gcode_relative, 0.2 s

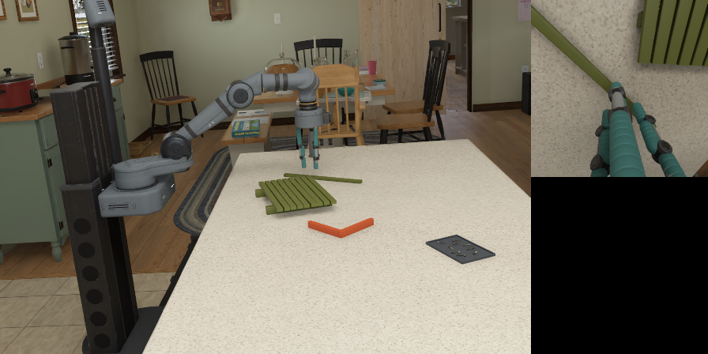R 664 156 59, 0 0 -100, -48 -88 1, 40. Base. Camera 720 -2020 631, -10 96 -27, 99 8 -8

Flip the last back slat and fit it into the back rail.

G91 G1 X3.8 Y-1.5 Z-16.9
